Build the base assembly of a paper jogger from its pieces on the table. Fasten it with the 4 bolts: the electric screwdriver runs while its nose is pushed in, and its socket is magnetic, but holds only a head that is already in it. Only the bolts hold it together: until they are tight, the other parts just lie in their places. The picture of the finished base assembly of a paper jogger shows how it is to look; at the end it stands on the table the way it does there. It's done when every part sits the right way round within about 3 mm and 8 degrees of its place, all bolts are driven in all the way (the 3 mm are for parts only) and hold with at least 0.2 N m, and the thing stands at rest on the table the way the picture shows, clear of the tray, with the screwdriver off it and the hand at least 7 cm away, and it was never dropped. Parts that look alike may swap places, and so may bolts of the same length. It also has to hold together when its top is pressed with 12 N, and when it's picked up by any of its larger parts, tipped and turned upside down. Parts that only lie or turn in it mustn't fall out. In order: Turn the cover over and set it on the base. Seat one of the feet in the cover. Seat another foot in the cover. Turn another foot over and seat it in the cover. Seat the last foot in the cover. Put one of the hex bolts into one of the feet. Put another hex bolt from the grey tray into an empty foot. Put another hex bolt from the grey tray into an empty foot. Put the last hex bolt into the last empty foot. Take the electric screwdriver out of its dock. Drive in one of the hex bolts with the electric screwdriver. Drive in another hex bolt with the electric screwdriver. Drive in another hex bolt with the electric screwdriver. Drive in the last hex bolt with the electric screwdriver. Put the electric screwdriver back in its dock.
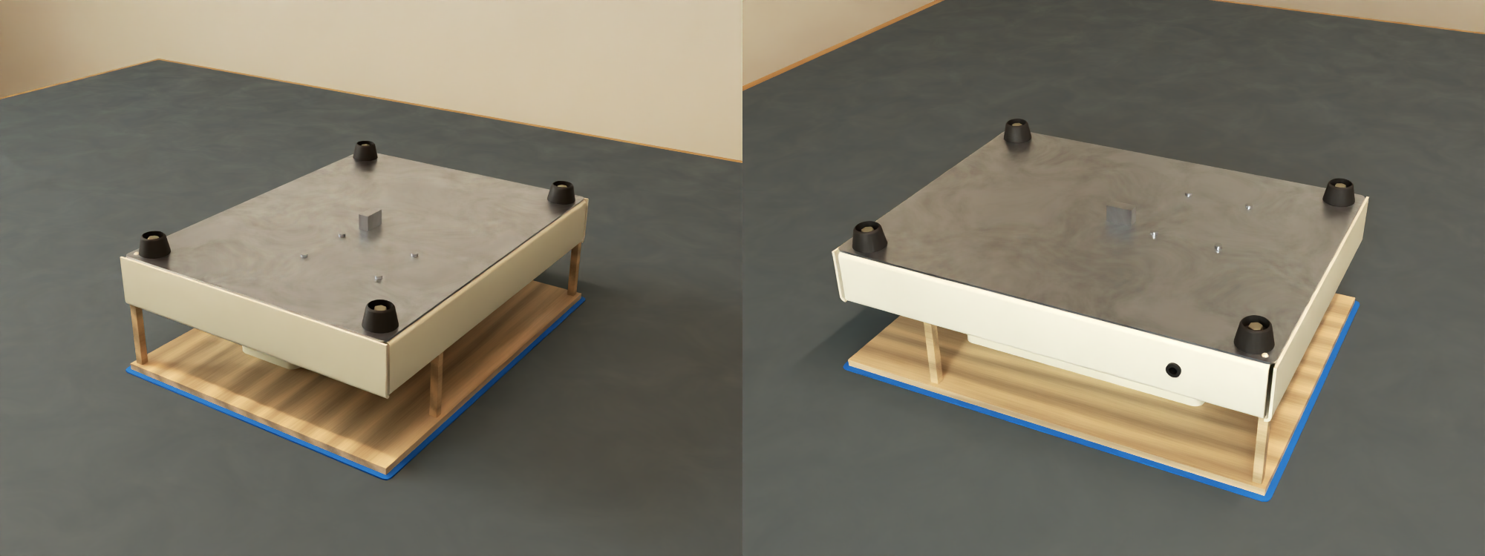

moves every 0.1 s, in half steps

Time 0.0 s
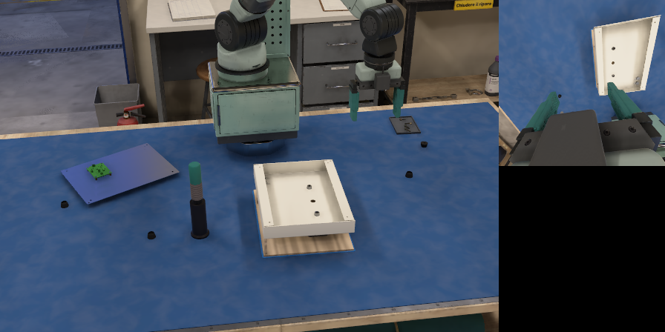C532 R567684598501600500401501489094e523593659

hold
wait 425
R497500500
R483504496500502497500
R467506492502504496500
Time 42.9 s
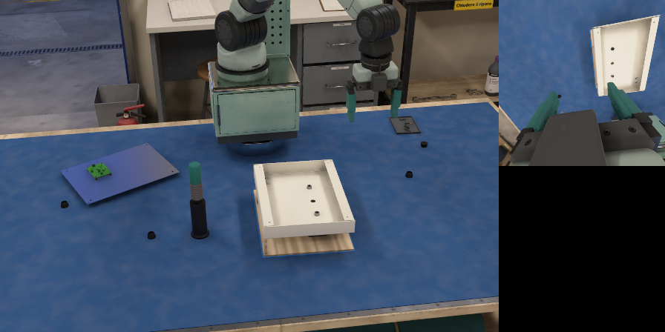C532 R564684598502600500401502490094e522593659

R447510488500506494500
R429516485501508492500
R410518485501510489500
R403520486500512487496
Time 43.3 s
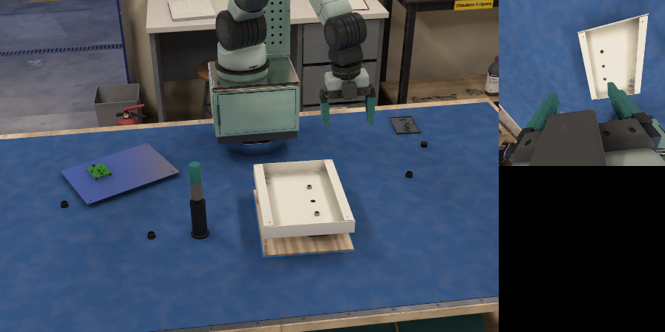C532 R548688595509600500400509496094e513590658

R397520488500512487500
R397522491501512486500
R398522495501512486507
R399522500500512487500
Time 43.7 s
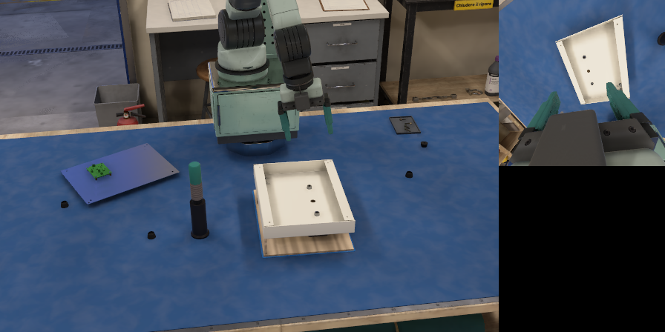C532 R525693593519598499402519505090e500587657

R402522503500512487500
R399524505498514486495
R403524510498514486500
R403522513498514486500
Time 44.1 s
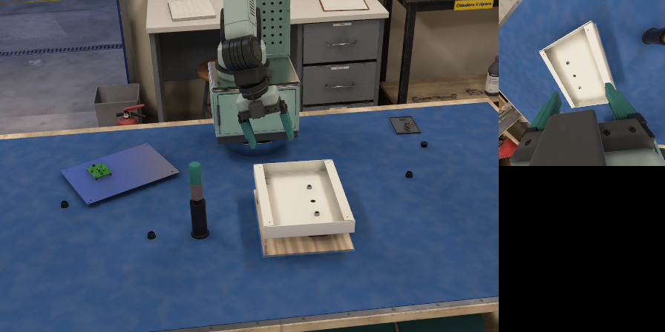C532 R503698594530595495406530515085e486586657

R404524517498514486500
R399526521497514484497
R405524524497514484500
R403524525495514485500
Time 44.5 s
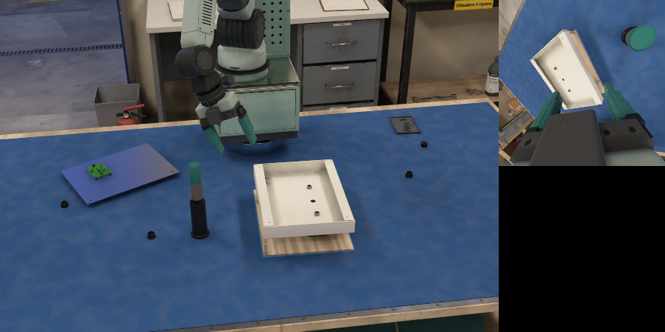C532 R481703599540591489412541524082e472587657

R404524530495514485500
R407524533495514485496
R405524534494516484500
R409526536494516484500
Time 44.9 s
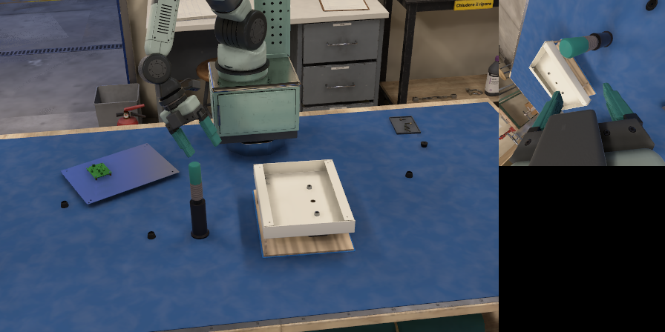C532 R461708606549585480421553532078e455591659

R409526541494516484500
R409526544494516484496
R412526544493516485500
R413528549493516485500
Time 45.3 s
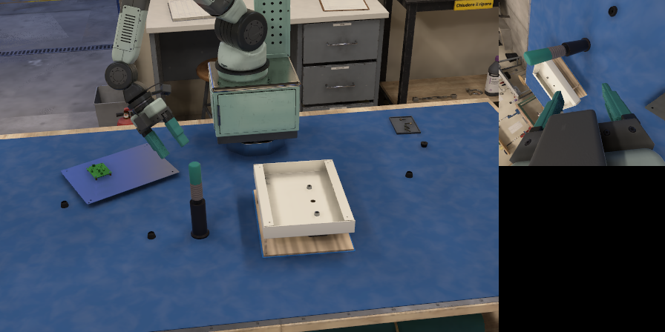C532 R441714616555578469432563537074e438597664

R417528553493516485500
R418526555491516487497
R419526556491514487500
R420526561490516485500
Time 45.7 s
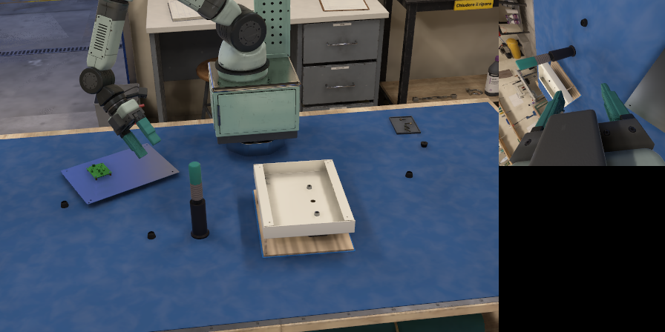C532 R423720629559569458444573540071e423606672

R424526562490516485500
R424526565491516487496
R426524567490516488500
R428524570490516488500
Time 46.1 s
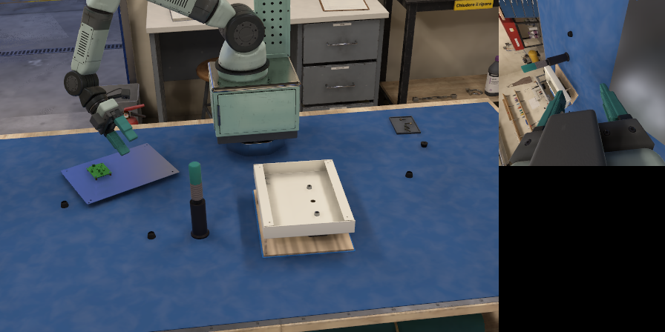C532 R406726643559559445457581540067e410618684

R431524570488514489500e456558553
R431524573488514489496
R433524576488516489500
R437524578488516489497
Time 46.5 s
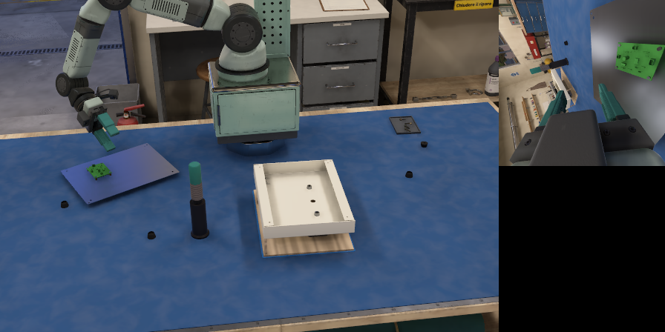C532 R391731660557548433468588536060e401631697

R440524581488514489500
R443524581488514489500
R447526583488514492500
R455530573489512494500
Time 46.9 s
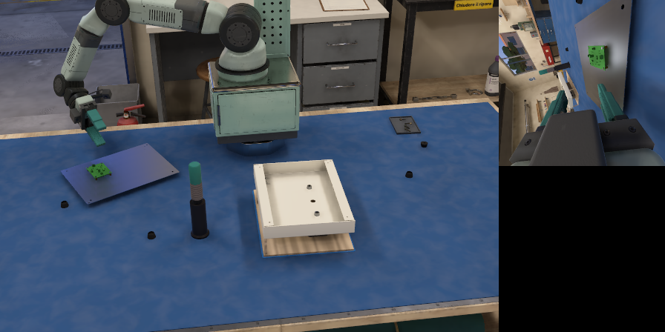C532 R379736678553538424478593531060e396646712

R469542550493508495500
R484548530495504497500
R494538511
R498524501500502500500
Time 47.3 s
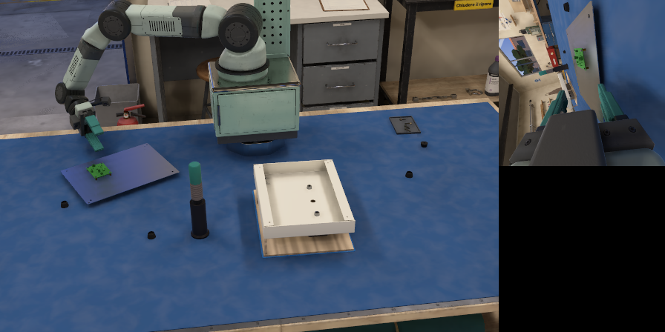C532 R376745684552534421481594528060e396661719

hold
R500504500
hold
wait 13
R502500499
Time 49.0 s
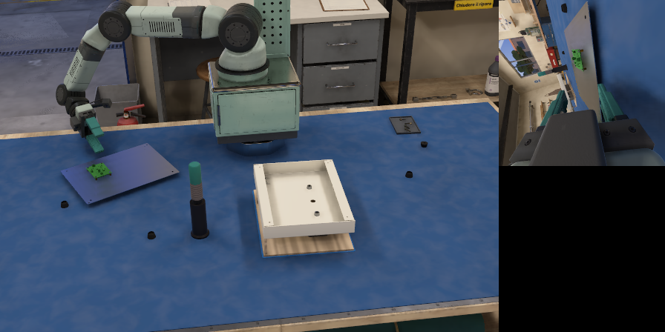C532 R376746684551534421481594528060e395662719

R505506493
R509514489500498500500
R514518485
R516514481500498500500
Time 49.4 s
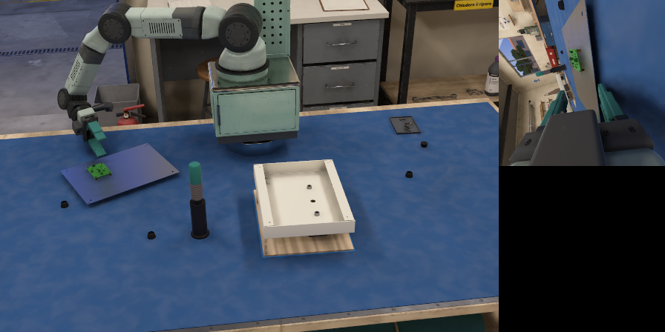C532 R378749681552534422481594528060e395663718

R516508478
R514504480
R514500480
R513498481500500500493
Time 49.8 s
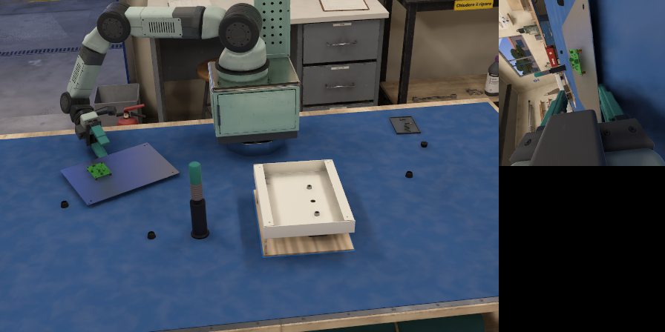C532 R381749676552534422481594528060e395661715

R513496481
R513490481501500502463
R511474485504500502500
R506460489504500502468
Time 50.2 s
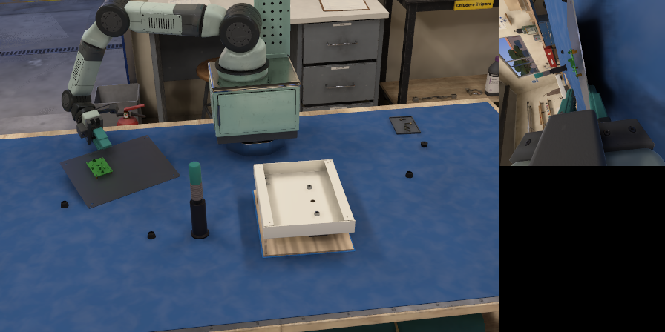C532 R384746673552536423480593530020e395656713

R505464490
R503476495501498502487
R502488499
hold
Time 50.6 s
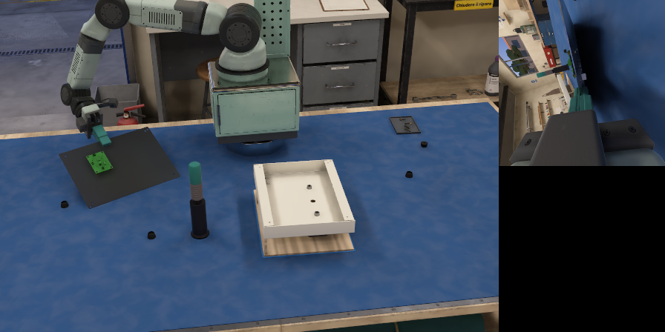C532 R384741672552537423479593531001e396649712

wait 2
R498498501501500502500
hold
Re502498524
R498500501
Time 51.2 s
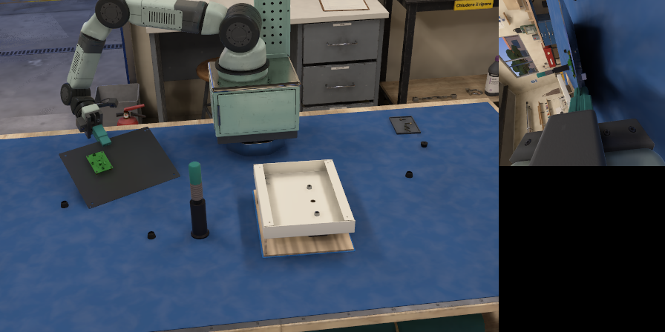C532 R384741672552537423479593531001e396649714

hold
hold
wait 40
R500498500
R502490496505500503500
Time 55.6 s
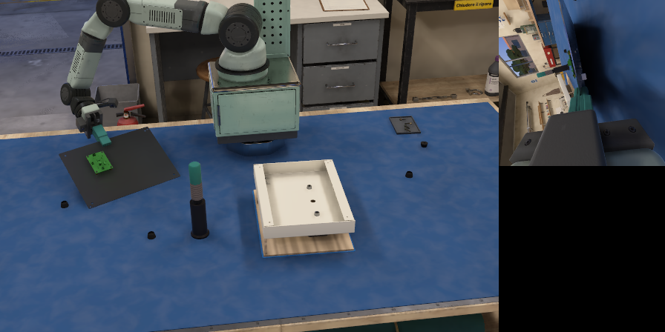C532 R384741672552537423479593531001e396649715

R505480490512500508500
R510462484522500516500
R516450476530500519500
R521440466536500524500
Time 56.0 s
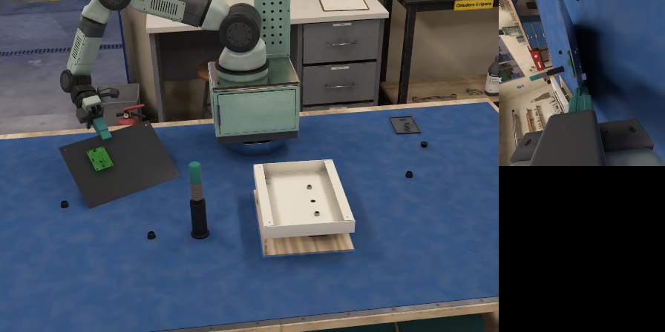C532 R386734669547553430470585544001e400632709

R527436461539500524500
R529430457541500526500
R533422458541502526500
R536420469539504524500
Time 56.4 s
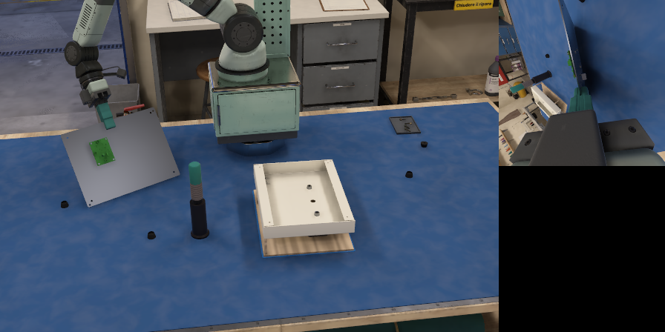C532 R393719660533581451456559568001e419603692

R537430481537506521500
R537444497534510521500
R533462514533516519500
R529474525533520517500
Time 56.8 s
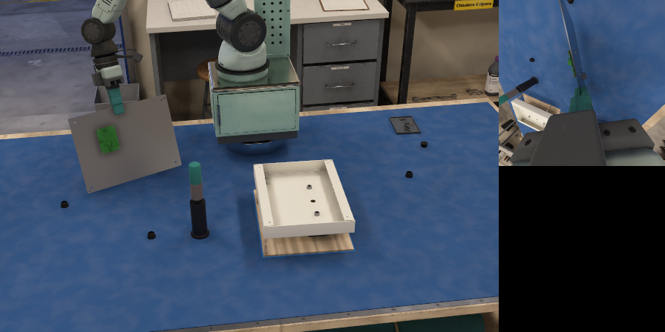C532 R401708660514596475455528585001e442587683

R526480530534520515500
R520486536536522514500
R514492538535524513500
R507498536535524510500
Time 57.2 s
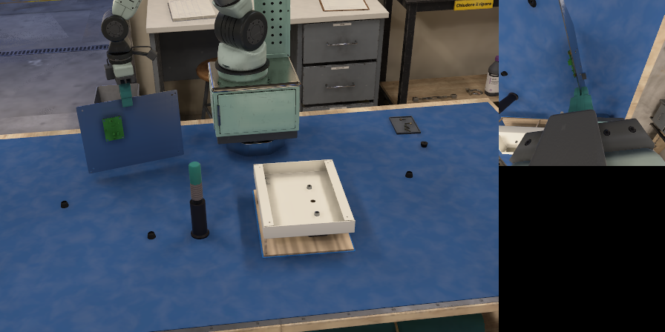C532 R405705667500600502470498595001e455583676

R503504531538522510500
R497510527539522509500
R493516519541520507500
R491526508542518506500
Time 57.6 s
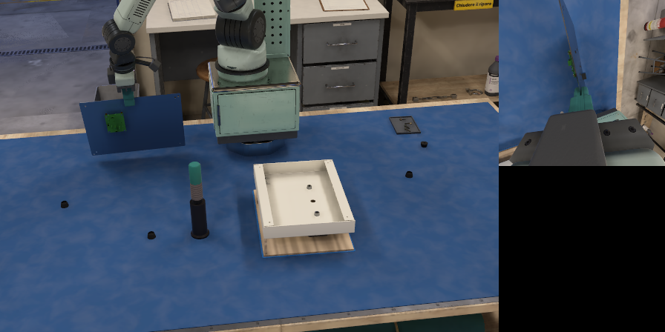C532 R405708673496595532487468594001e459589659

R491538492544514505500
R493556474548510504500
R497568460548504504500
R502574451548500504500
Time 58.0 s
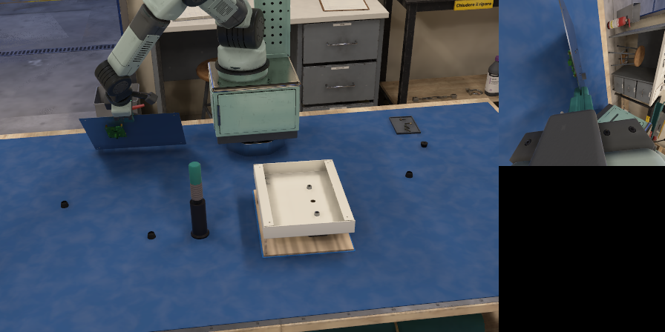C532 R404720668498578562495438578001e460613633

R504572449548498504500
R502566456545498503500
R500560466538498501500
R502552475533498501500
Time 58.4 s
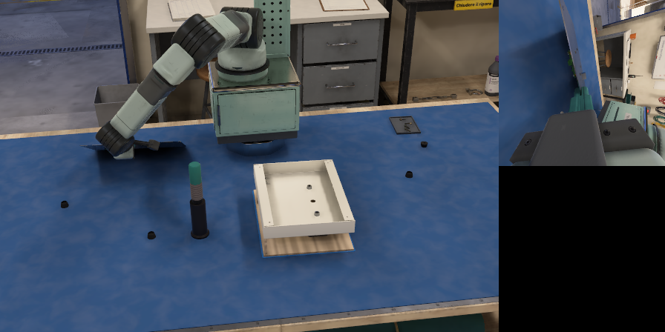C532 R405734657496552585498415552001e463645618

R503544482527498501500
R499530490516500500500
R497520497507500499514
R498510501502500499509
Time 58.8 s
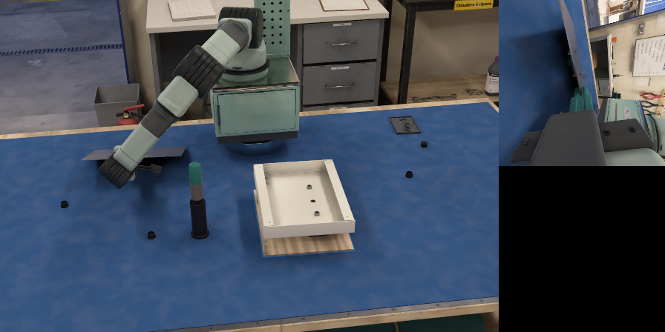C532 R405741654496537593498407537001e462661616

hold
hold
R500500503497498500512
R498506501
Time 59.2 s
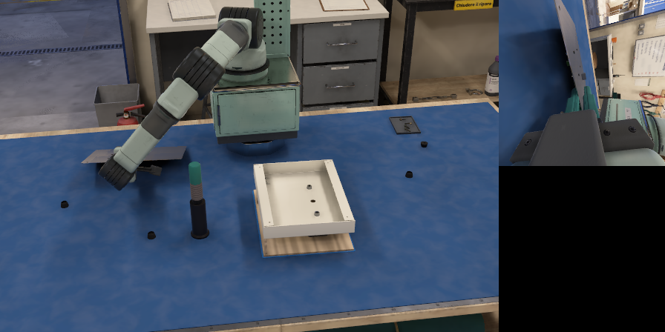C532 R405742654495538593498407538010e463661616

R499514498502500499529
R500520497
R500522497503498500529
R499524498503498500500
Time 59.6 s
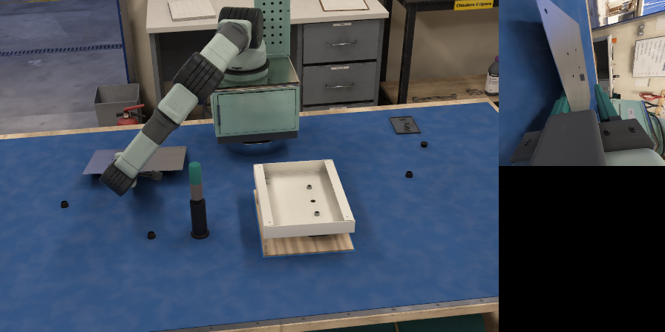C532 R405746654495536593498407536055e462665617

R500522494503498500505
R500516484
R502508472
R501502465
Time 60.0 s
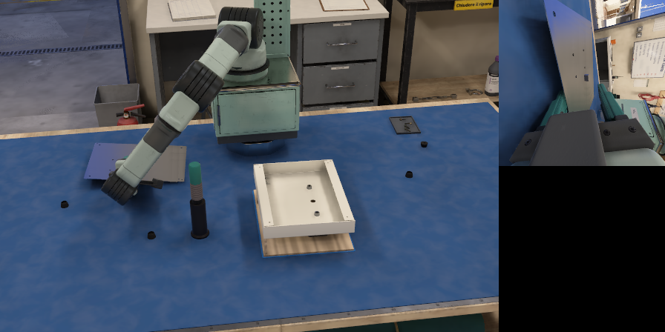C532 R405749650494535593498406535060e461670617

R503496463
R503482466
R502470472
R501472480
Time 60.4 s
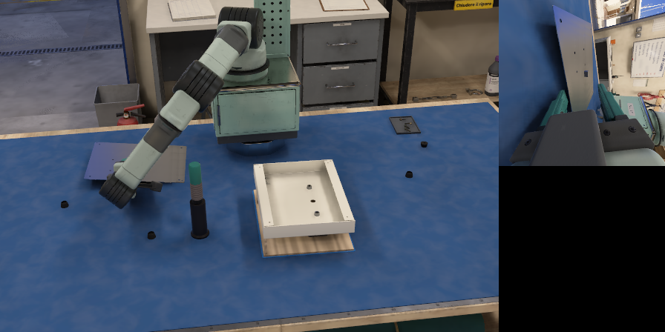C532 R406746643494535593498406535060e461669617

R501482489
R499492496
hold
hold
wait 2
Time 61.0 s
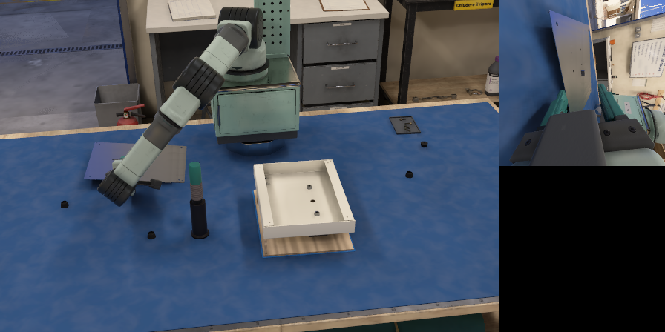C532 R406743641494535593498406535060e462668617

hold
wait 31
R501498502
R501498507492500499500
R500496518482500500494
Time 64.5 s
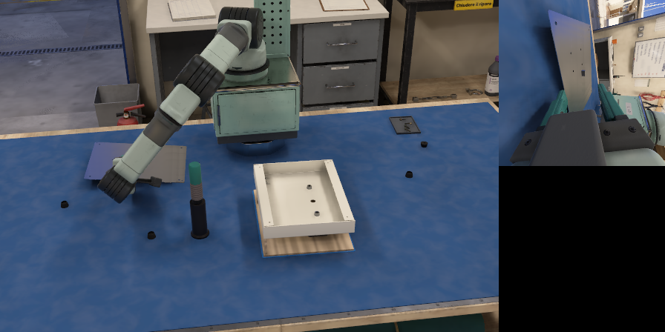C532 R406743643494539592497408539060e462666616

R500490531466500500500
R501486541453498501488e517382507
R502482548443498501500
R502480551438498501494
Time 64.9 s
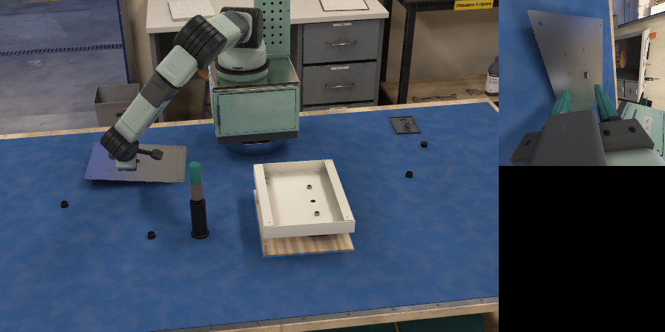C532 R406740652493570571498428570042e464642619

R502480551438498501500
R502480551439496500494
R502478551439498500500
R501478547443498501494
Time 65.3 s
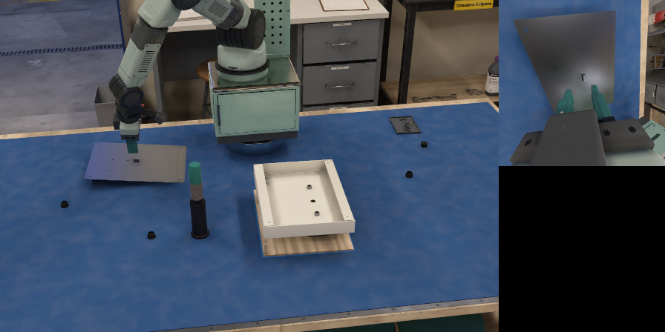C532 R406735664491594533497467594030e453611637

R500486537454498502500
R501496528463498503500
R500502524467500502500
R499514520473500499500
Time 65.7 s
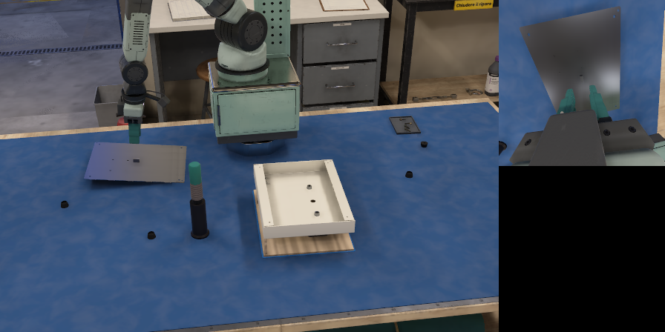C532 R406734670489599506496494600030e437598664

R499536514482500500500
R499546508490500501500
R500536503
R500518500
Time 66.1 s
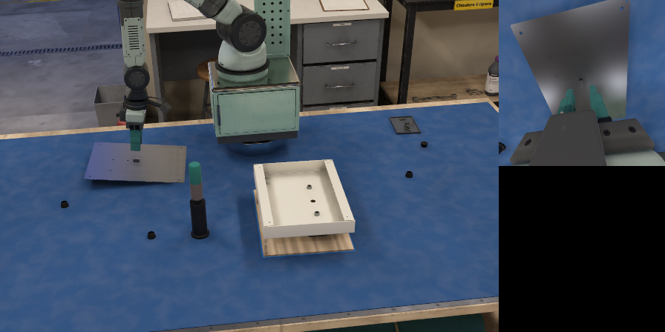C532 R406742671489599500496500600030e425603674

hold
hold
R500500500
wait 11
R500502500
R497512500499498498500
R497524500499498498490
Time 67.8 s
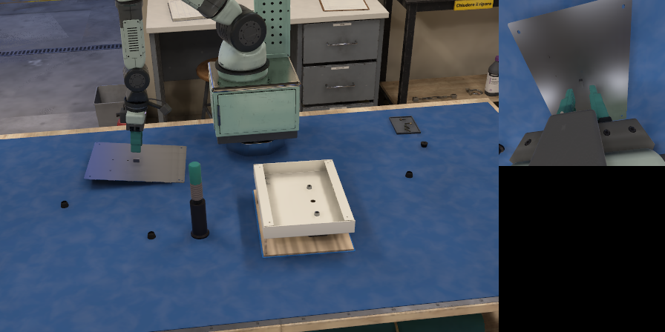C532 R406744671489599499495500600030e423605675

R496538498
R495546497502500499500
R496540498
R497526500
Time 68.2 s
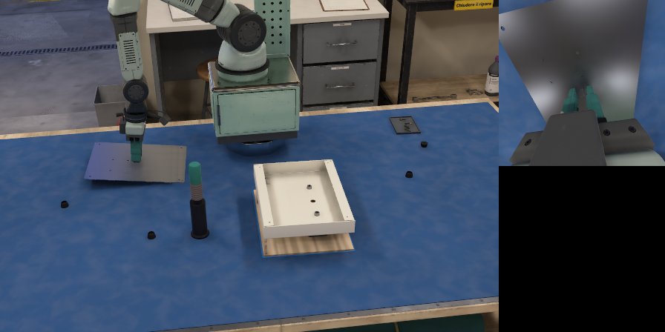C532 R405753671490600500495500600020e417613672

R500512500
R500504500500498500480
hold
hold
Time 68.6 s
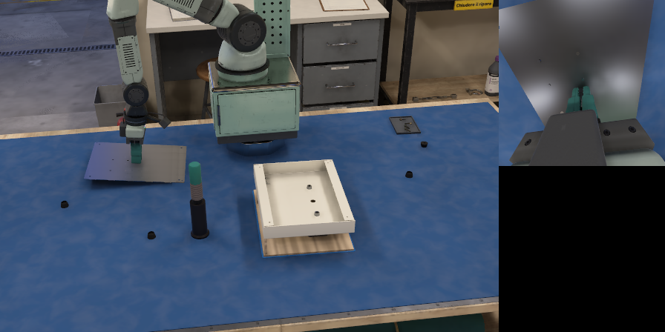C532 R405754671490600500494500600007e416614672

hold
hold
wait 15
R500490500
R500476500
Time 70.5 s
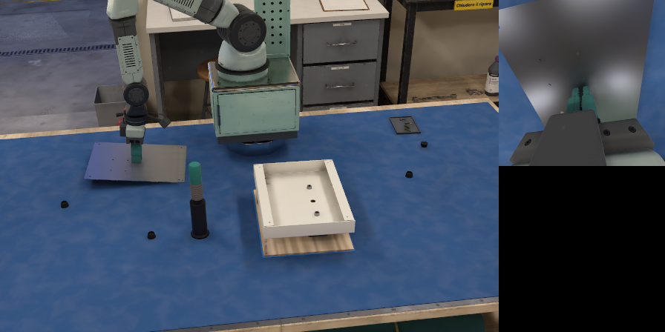C532 R405754671490600500494500600007e417614672

R500450500
R500422500
R500408500
R500402500
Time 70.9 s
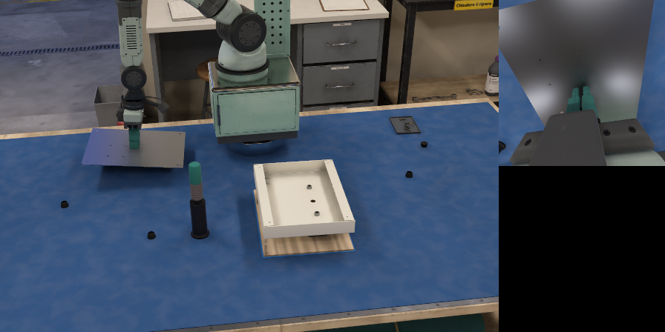C532 R405739671490600500494500600007e427601675

R499400498
R499398498
R499398498
R497396500
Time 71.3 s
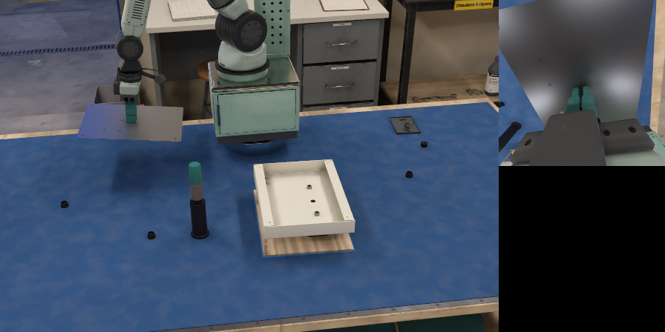C532 R405718671491600500494500600007e445586680

R496398495498498501500
R497398490498494501500
R496404480500484500500
R494412466500472500500
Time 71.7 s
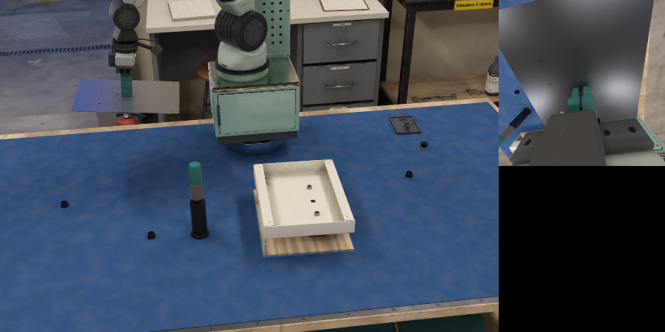C532 R405696669491600499488500599007e462577688

R492434454500462500500
R493460446500458500500
R496482443500456500500
R499492443500456500500
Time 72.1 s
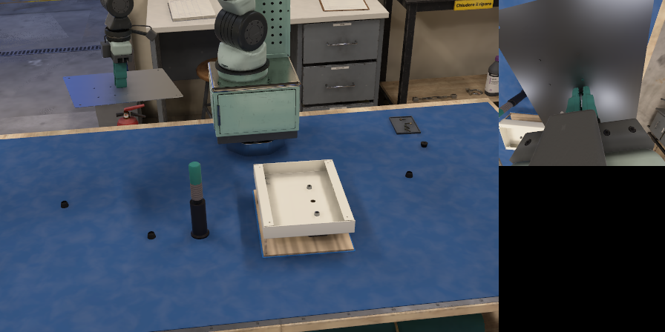C532 R404687658492600496458500591007e464576688

R501496443500454500500
R506498442500456500500
R508498445500456500500
R511496446500456500500
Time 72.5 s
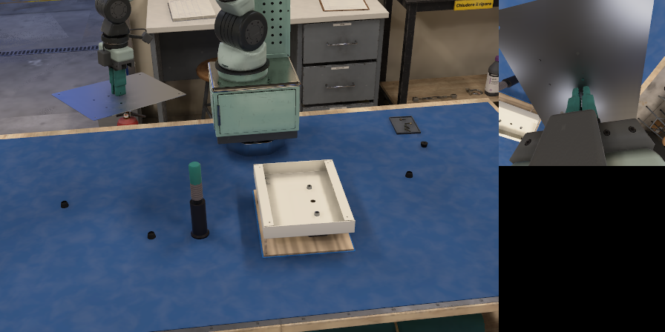C532 R405687645494600495429500571007e462578684

R514494446499456498500
R517496443499456498500
R517496446500458500500
R521496448500456500500
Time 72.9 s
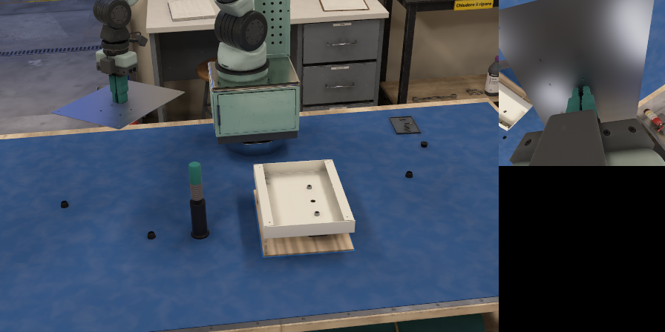C532 R408687633497600493410500543007e460580680

R522496449500456500500
R525496449500456500500
R531496450500456500500
R532496449500456500500
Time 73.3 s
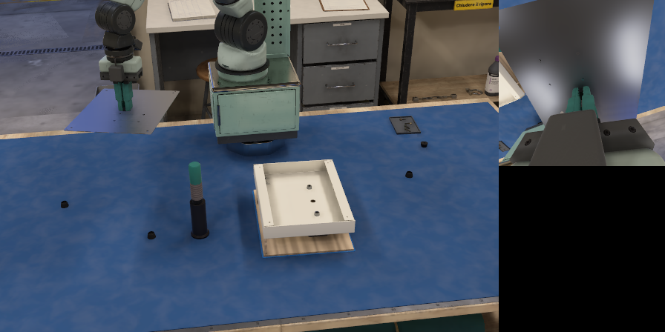C532 R414687622500600493400500509007e458581676

R533496453500458500500
R535496454500458500500
R537496455500456500500
R539496456500456500500e493508485
